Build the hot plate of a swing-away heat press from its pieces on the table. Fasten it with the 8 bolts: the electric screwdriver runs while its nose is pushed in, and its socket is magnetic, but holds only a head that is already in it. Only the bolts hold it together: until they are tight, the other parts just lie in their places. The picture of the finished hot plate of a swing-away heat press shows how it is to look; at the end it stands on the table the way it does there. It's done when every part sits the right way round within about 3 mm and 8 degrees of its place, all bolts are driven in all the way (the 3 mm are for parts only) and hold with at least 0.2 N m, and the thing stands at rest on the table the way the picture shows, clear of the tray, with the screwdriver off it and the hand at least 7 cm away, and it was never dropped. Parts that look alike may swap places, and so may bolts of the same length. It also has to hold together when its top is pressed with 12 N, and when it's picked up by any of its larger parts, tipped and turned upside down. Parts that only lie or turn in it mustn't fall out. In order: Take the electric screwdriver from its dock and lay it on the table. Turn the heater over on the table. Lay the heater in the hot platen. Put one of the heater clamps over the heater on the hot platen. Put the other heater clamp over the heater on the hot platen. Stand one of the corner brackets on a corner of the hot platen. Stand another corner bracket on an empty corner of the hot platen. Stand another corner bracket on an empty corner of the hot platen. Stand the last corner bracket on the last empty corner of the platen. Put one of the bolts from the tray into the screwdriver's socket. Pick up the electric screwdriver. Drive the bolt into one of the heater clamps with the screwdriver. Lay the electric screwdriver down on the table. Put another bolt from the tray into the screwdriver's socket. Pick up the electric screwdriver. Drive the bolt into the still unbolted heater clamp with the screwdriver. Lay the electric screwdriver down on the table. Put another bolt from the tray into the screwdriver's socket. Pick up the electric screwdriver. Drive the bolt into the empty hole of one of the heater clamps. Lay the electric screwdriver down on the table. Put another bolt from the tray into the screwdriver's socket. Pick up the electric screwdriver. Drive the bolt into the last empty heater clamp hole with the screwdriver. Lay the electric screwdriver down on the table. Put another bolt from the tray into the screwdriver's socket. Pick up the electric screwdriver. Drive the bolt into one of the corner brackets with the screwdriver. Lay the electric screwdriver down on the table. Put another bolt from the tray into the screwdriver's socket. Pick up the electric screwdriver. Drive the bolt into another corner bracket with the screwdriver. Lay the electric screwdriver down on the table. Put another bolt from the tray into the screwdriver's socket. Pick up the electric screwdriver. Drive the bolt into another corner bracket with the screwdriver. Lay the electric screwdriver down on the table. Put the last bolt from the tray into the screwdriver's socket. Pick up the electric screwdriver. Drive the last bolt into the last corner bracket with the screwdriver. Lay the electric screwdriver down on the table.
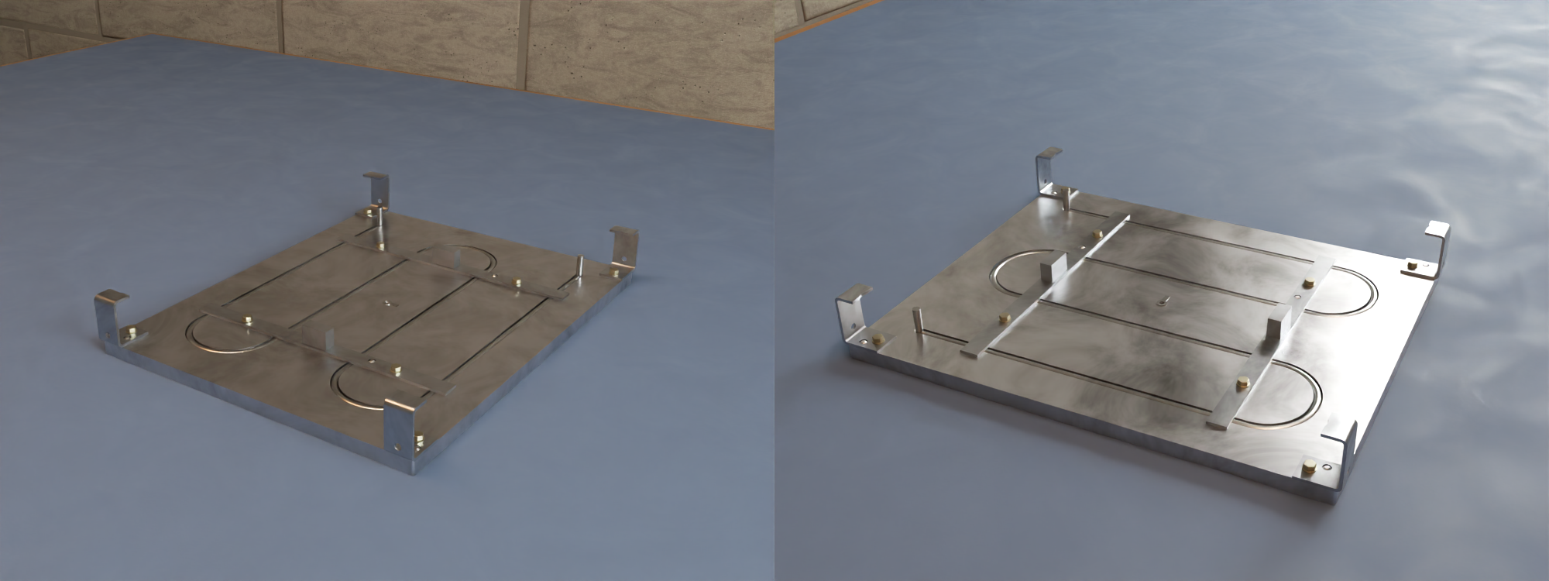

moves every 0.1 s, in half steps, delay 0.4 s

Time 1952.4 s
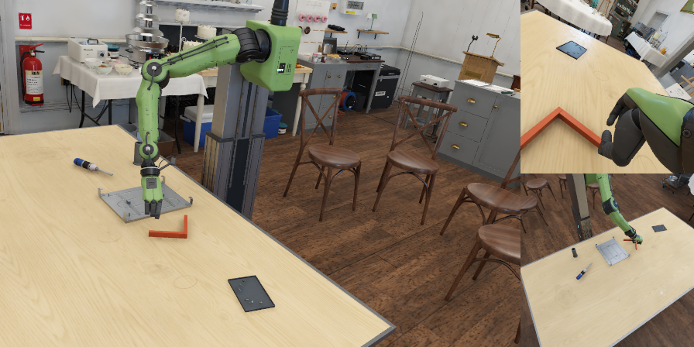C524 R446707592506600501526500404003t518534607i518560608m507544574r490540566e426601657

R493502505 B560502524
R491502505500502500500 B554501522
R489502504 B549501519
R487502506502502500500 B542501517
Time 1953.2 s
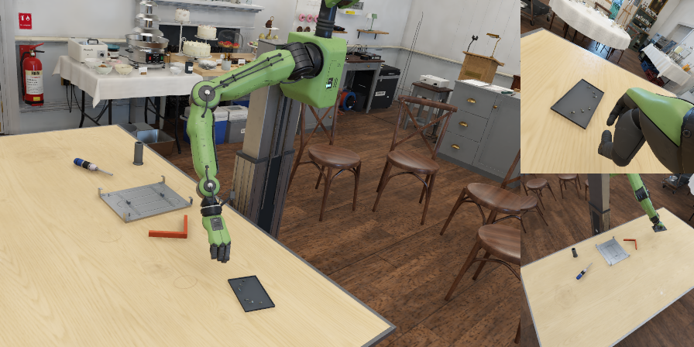C524 R503707544505600503540500409003t518534607i518560608m507544574r490540566e474601605

R483502507
R487502504500502500500
R494500501
hold
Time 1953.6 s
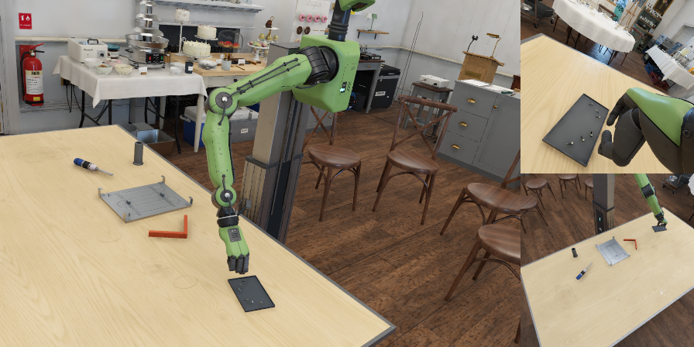C524 R515708535505600504542501409003t518534607i518560608m507544574r490540566e486601595

hold
R500500500
hold
R498500502
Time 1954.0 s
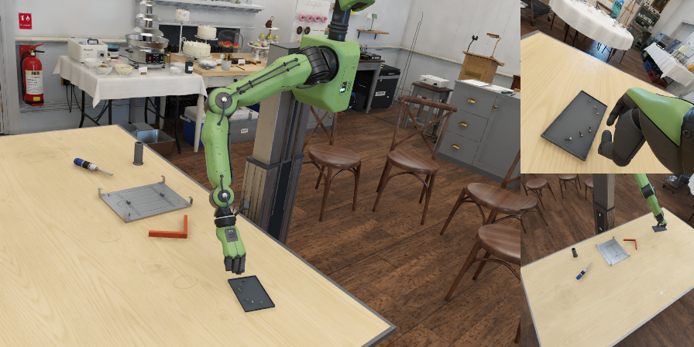C524 R512708536505600504540502409003t518534607i518560608m507544574r490540566e486601595

hold
R498500500
R500500500
hold
